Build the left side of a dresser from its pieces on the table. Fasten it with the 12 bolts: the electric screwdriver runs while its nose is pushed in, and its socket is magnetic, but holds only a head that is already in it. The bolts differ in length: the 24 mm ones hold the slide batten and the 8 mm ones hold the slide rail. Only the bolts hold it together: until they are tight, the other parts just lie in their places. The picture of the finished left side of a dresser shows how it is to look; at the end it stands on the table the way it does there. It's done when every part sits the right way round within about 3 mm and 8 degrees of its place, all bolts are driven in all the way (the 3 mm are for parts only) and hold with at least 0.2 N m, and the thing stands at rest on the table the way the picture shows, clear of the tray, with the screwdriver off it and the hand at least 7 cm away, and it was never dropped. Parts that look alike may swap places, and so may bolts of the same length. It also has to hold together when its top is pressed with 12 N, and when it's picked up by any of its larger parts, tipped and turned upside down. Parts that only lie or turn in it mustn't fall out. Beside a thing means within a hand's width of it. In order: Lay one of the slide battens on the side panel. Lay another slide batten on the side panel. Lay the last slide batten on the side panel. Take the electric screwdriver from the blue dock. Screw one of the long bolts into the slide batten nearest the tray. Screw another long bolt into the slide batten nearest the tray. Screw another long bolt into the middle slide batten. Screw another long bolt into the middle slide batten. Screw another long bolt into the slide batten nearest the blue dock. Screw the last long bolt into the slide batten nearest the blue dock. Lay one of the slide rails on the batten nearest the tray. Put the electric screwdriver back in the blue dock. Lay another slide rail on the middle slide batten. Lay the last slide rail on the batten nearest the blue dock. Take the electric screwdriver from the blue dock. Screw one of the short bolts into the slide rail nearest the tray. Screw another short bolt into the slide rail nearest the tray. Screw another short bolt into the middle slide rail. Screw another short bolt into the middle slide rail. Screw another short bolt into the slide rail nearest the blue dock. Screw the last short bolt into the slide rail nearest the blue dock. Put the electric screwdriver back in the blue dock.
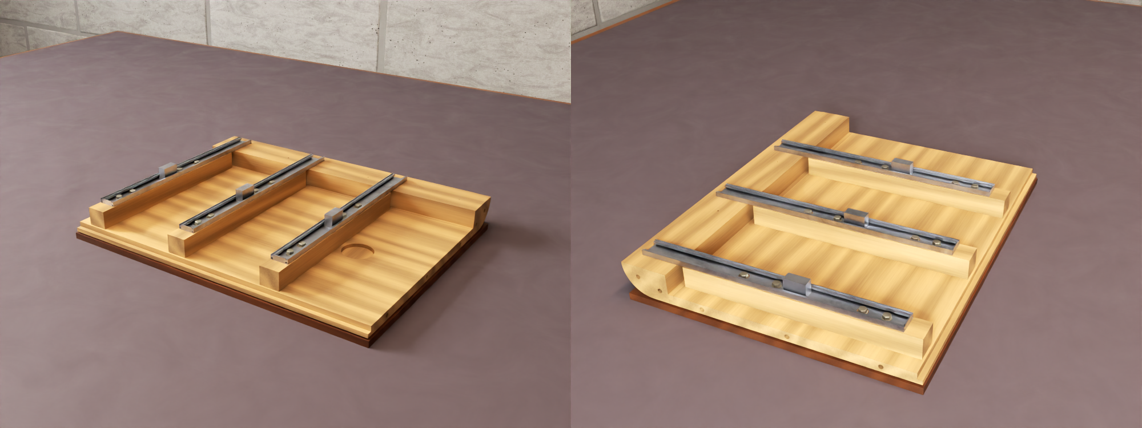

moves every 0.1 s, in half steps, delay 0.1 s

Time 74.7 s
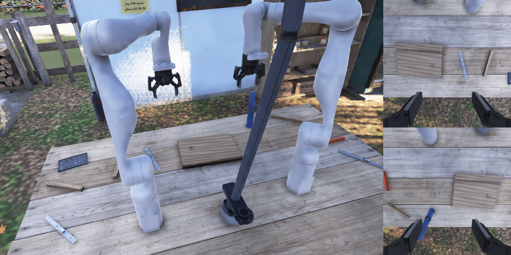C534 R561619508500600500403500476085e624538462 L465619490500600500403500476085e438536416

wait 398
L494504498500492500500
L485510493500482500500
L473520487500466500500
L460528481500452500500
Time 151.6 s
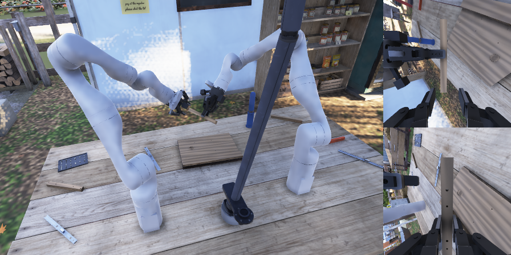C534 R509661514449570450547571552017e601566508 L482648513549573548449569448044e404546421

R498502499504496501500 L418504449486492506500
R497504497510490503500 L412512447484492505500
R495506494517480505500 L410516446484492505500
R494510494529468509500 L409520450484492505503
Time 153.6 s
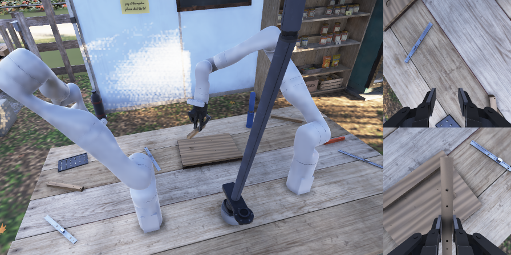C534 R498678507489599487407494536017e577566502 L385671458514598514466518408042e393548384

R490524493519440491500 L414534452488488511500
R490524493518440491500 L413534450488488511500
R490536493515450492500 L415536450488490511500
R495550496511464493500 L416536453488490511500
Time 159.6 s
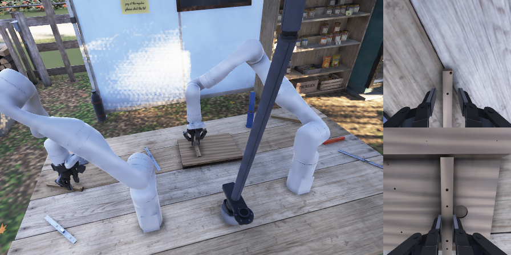C534 R495700504500600501401501483017e561577504 L352702438500600500479500402042e374563391

R498504499 L498518499
R498504499 L501512498
L502506501
hold
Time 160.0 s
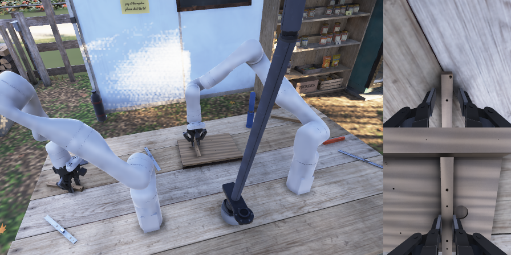C534 R495701505501600501401501483017e560578504 L352705438500600500479500402042e373564392

hold
L500500500500500500460
L500500500500500500460
L500500500500500500460
L500500500500500500475
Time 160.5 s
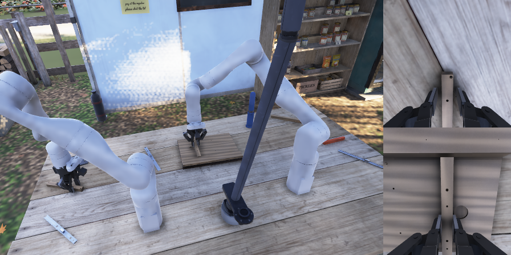C534 R495701505501600501401501483017e560578504 L352705438500600499479499402018e373564392

hold
hold
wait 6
L498494499
L498482499
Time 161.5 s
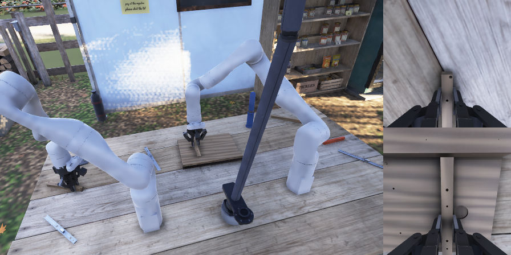C534 R495701505501600501401501483017e560578504 L352704438500600500479500402018e373564392

L497462501
L500444500
L500442500
L502456501
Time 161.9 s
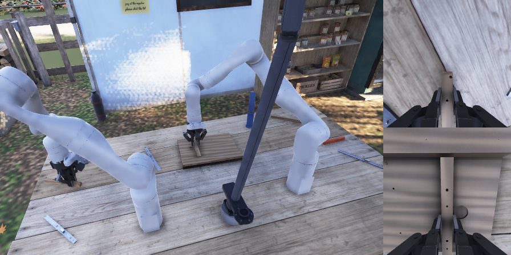C534 R495701505501600501401501483017e560578504 L352694438499600500479500402018e379558389

L502476501
L500490500
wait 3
L500500500
hold
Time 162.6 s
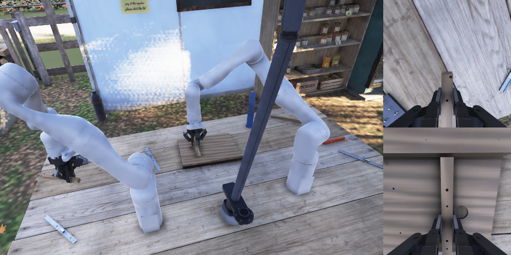C534 R495701505501600501401501483017e560578504 L352691438500600500479500402018e380557388

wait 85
R500502500499500502520
L509496505501496498500
R500502500500500500500 L523492514500492494500
R500502500 L544486526500484487500
R500500500 L565480539500476479500
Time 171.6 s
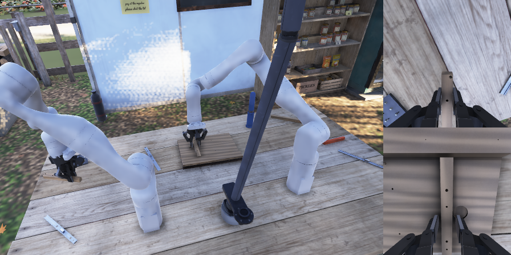C534 R495701504500600500401500483037e561578504 L356690440503600500484500401018e381557389

L577476547500470475500
L582476551498468472500
R500488500 L588474553498466472500
R499474502 L591472552498466472500
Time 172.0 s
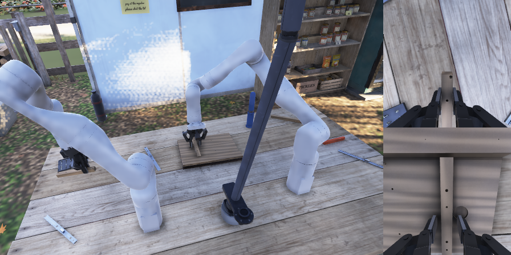C534 R495701504500600500401500483038e561578504 L372685450521598502507501400018e381556394

R499446502499502502500 L591470552496466472500
R504428501497506503500 L591470552495468469500
R507422504493522510500 L588474555495468469500
R517434505486540517500 L586478559494468471500
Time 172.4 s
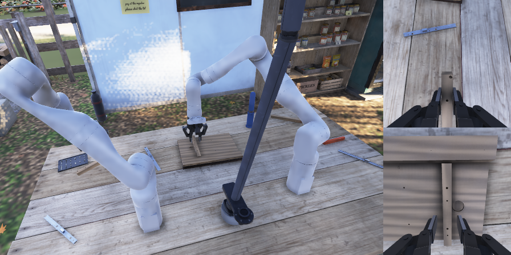C534 R495689505498600499401498487038e568570502 L392678461540592506531493405018e381557398

R525454508483552522500 L587480557491470470500
R527470508482558524500 L586480552489470467500
R527480508480558525500 L585482550489470467500
R526482510477558526506 L587482550487472469500
